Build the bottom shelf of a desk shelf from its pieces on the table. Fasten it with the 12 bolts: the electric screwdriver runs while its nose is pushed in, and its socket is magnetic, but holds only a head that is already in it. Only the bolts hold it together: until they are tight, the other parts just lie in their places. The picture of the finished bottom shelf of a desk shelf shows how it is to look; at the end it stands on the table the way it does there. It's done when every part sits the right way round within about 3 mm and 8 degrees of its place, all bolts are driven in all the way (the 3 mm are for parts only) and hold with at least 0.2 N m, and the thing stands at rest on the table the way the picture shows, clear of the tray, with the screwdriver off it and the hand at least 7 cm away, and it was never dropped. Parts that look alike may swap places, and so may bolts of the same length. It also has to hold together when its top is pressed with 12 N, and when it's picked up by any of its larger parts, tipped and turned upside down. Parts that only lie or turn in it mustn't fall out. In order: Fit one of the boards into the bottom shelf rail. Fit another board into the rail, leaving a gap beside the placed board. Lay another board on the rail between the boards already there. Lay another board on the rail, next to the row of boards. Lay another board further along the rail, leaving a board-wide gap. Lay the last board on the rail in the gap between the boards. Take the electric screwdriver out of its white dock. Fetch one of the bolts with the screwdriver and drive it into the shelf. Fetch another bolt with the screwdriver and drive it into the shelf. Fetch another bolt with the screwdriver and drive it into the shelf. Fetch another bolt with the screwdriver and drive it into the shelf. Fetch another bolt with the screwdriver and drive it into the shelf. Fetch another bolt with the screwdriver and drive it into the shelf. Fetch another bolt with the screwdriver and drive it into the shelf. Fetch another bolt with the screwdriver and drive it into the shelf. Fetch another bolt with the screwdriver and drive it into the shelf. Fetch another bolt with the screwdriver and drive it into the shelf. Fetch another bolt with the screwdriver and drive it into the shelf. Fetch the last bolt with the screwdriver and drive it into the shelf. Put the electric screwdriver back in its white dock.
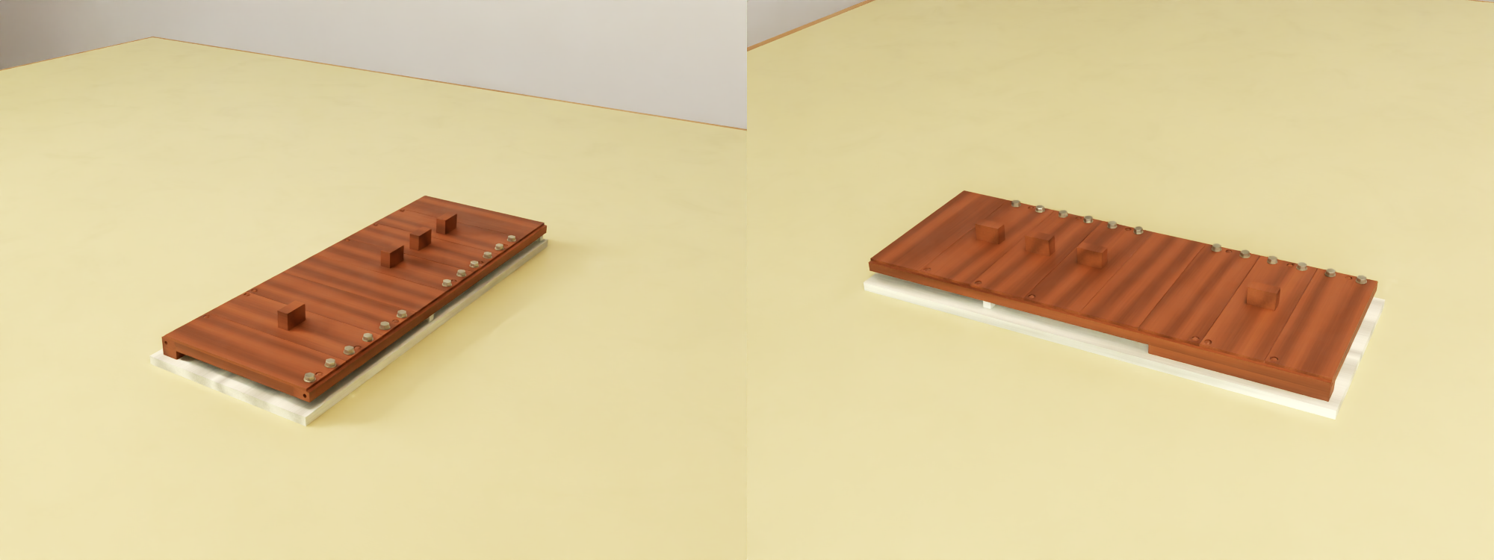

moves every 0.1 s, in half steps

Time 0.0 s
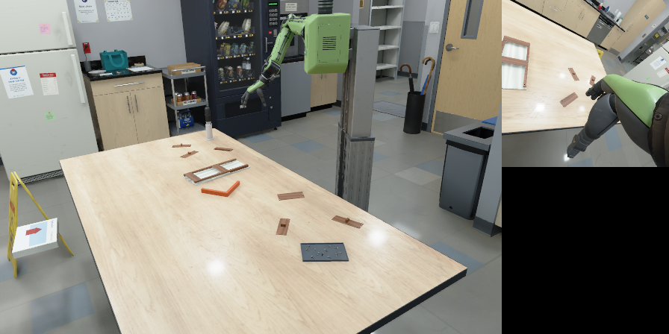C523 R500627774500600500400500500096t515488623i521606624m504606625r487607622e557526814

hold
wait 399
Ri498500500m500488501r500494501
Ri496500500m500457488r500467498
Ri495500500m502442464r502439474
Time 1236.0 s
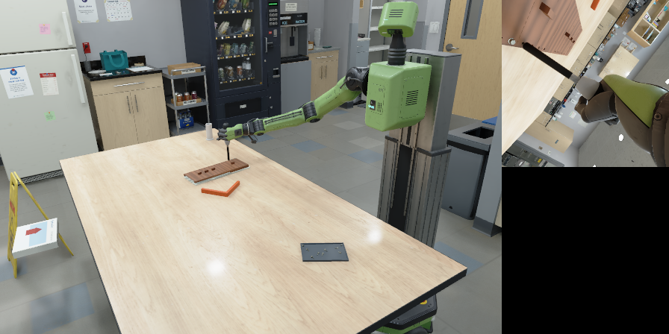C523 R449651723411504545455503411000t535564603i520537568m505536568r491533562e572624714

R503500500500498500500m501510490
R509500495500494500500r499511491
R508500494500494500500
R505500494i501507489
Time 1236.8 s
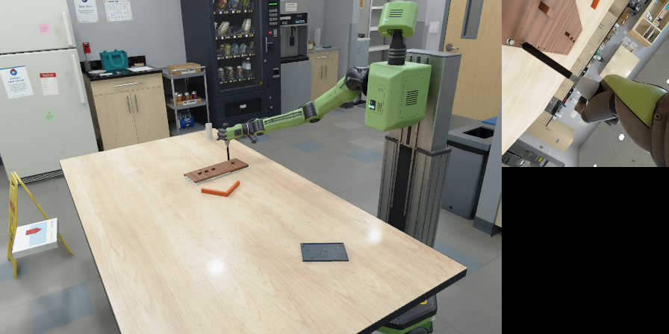C523 R449651723411505545455503411000t535563603i520537568m506536568r491533562e572624713

R499502498i500507489r498511491
R503500500498498501500m499509489
R503502500498496501500
hold
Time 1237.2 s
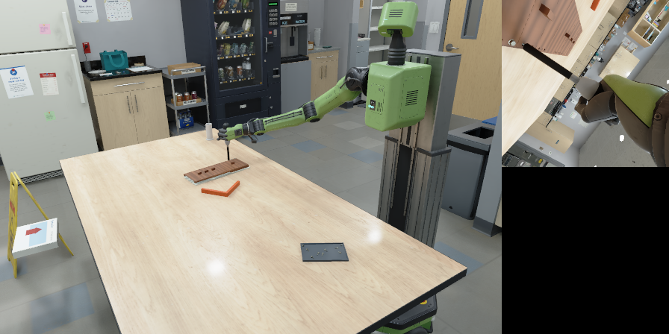C523 R450651723410505544456503410000t535564603i520537568m505536568r490533562e572624714

R500502500500500500500
hold
Ri501507489
Rr500511491
hold
Rm501510490
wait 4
Ri502507489
hold
hold
Rr499511492
hold
hold
Ri501507489
Rm499510490
hold
hold
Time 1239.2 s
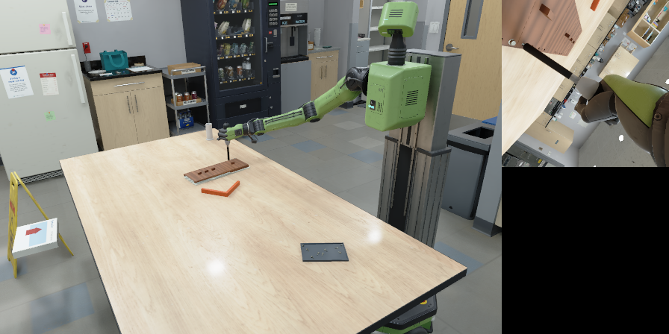C523 R450651723410505544456503410000t535563603i520537568m505536568r491533562e572624714

hold
hold
Ri500507489
hold
hold
Rm501509490
Ri501507489
hold
hold
Rr498511491
hold
hold
hold
Rr499511491
hold
hold
Rm500509489
Ri502507489
Rr500511491
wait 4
Ri501507489
hold
hold
Rm499510490r499511492
hold
hold
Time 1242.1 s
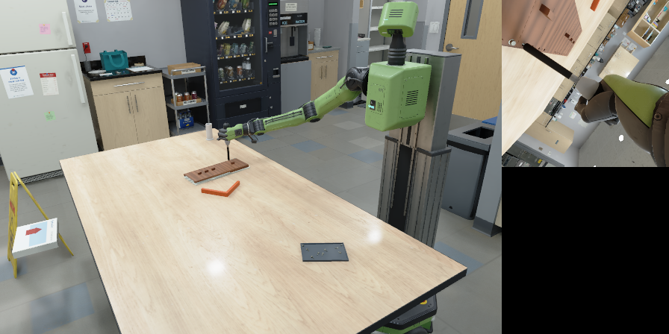C523 R450651723410505544456503410000t535563603i520537568m505536568r491533562e572624714

hold
Ri500507489
Rm500510490
hold
hold
hold
Ri501507489
Rm501510490
hold
hold
hold
Rr498511491
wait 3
Ri502507489r499511491
Rm500509489
hold
hold
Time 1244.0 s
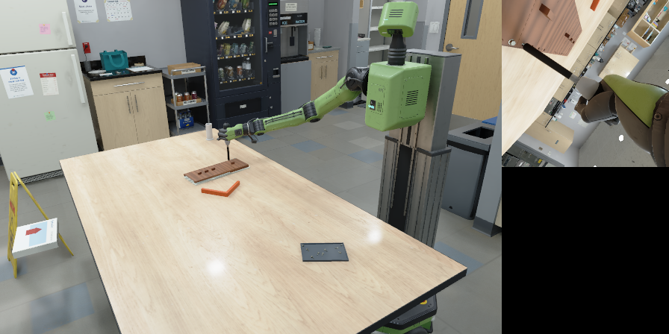C523 R450651723410505544456503410000t535563603i520537568m506536568r491533562e572624714

hold
hold
Rr500511491
Ri501507489
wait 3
Rm499510490r499511492
R498502501
hold
Ri500507489
hold
hold
Rm500510490
hold
hold
Ri501507489
Rm501509490
R498504501500502500500
R497508502
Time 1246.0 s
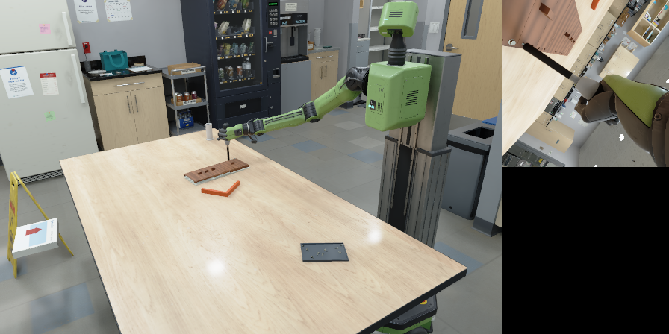C523 R450651723411505545455502411000t535564603i520537568m506536568r491533562e572624714

R497510502500502500500
R497510502
hold
R496508501503502500500
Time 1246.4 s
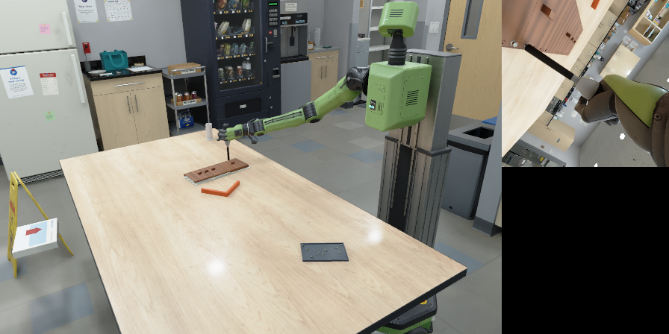C523 R450651724411505546454502411000t535564603i520537568m506536568r491533562e572624713

hold
Ri502507489
R497508502m500509489r498511491
hold
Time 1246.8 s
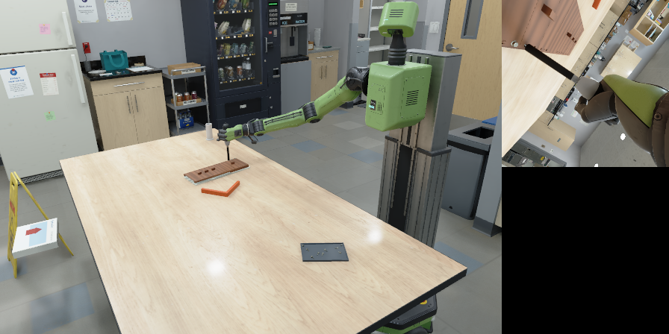C523 R450652724411505546454503411000t535563603i520537568m506536568r490533562e572624713

hold
hold
Rr499511491
hold
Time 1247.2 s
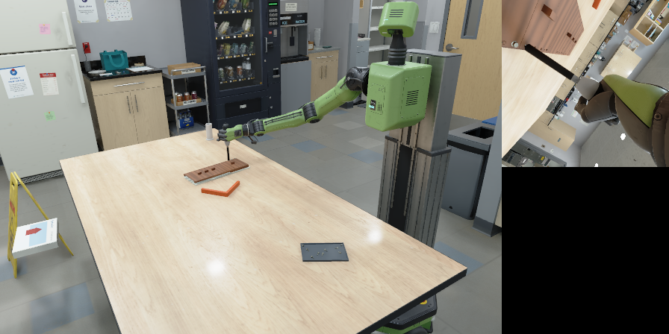C523 R450652724411505546454503411000t535563603i520537568m506536568r490533562e572624713

Ri501507490
R496508501
hold
Rr500511491
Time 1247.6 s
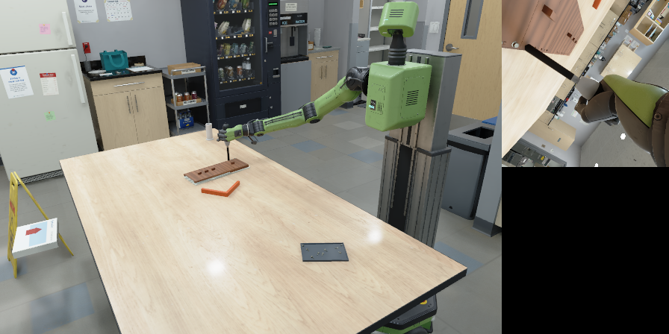C523 R450652723412505546454503411000t535563603i520537568m506536568r490533562e572625713

R497508502
hold
Rm499510490
hold
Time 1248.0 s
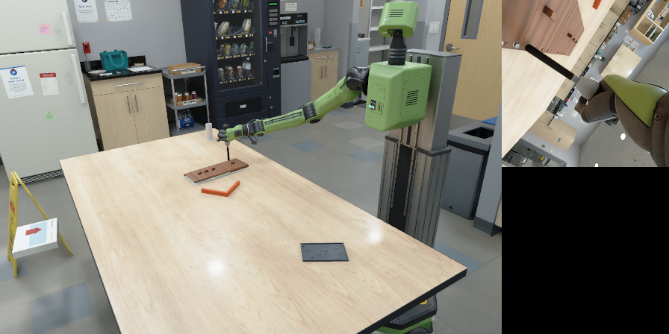C523 R450652724411505546454503411000t535563603i520537568m505536568r491533562e572625713

hold
hold
Ri500507489
Rm500510490r499511491
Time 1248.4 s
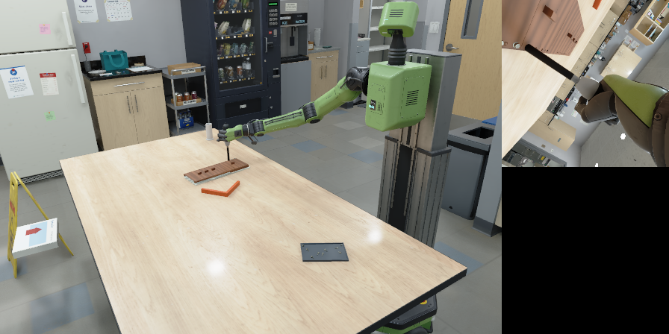C523 R450652724412505546454503411000t535564603i520537568m505536568r491533562e572625713

R497508502501500502500
hold
hold
Ri501507489
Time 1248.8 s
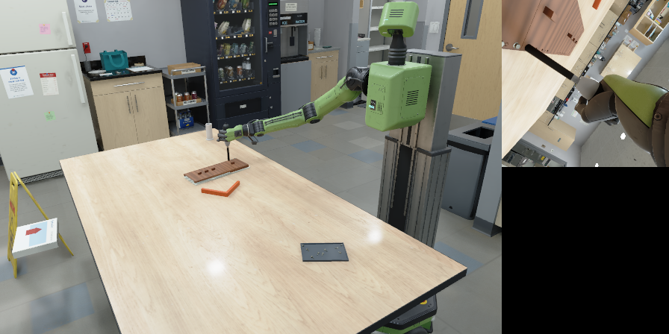C523 R450652724411505546454502411000t535564603i519538569m505537569r491533563e572625713

Rm501509490
Rm501509489
hold
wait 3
Ri502507489
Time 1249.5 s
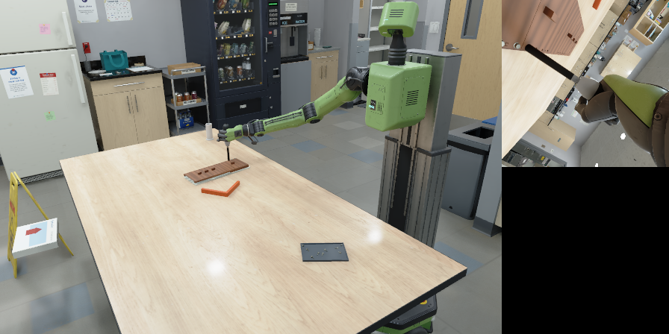C523 R450652724411506546454503411000t535564602i520537569m506536568r491533562e572625713

Rm500509489
hold
hold
hold
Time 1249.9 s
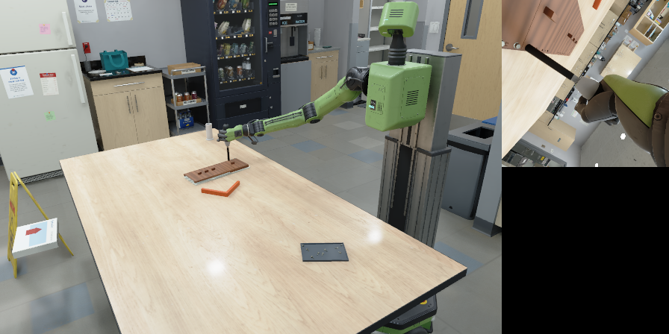C523 R450652724411505546454503411000t535564602i520537568m506536568r491533562e572625713

Ri501507489
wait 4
R496506501
R497502500
R497500500501498502500
R500498500
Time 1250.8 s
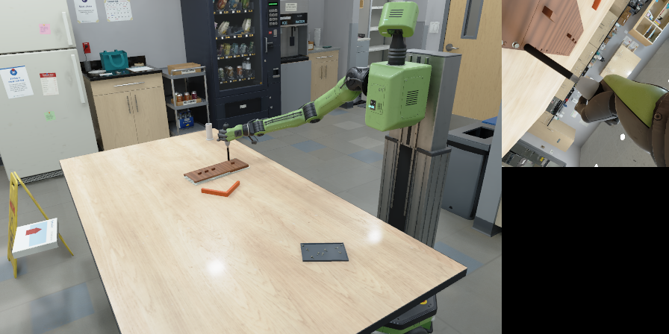C523 R450652723411505545455503411000t535564602i520537568m506536568r491533562e572624713

R499498496503498500500
R499498486513498500500
R497498477520500500500
R497498470526500498500
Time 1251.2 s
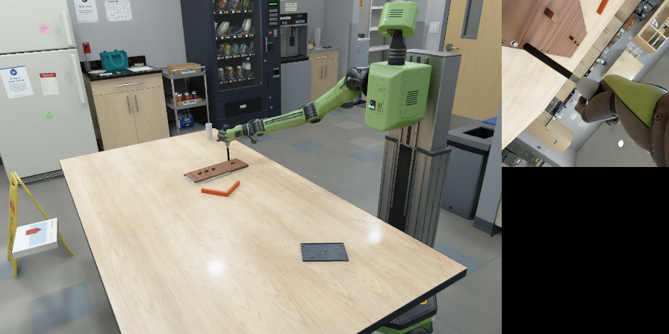C523 R450651720411501545455512411000t535564602i520537568m506536568r491533562e573625714

R497498467529500498500i500507489e504510492
R497500467529502498500
R499500466529502498500
R499504466529500498500m499509489
